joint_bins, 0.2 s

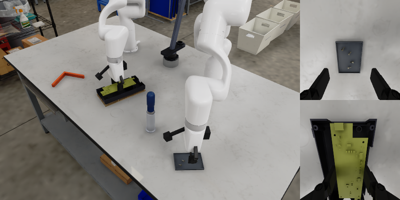R joints 51 17 -10 126 3 37 53, 422 -13 61, 1 -1 -100, -23 -97 1, 61. L joints -7 17 -17 125 8 40 -74, 504 524 74, 0 0 -100, -70 -71 0, 89. Camera 1011 800 818, -54 -52 -66, -70 72 0

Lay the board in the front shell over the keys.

128 132 129 129 129 123 128 142 128 128 128 128 128 128 128 255
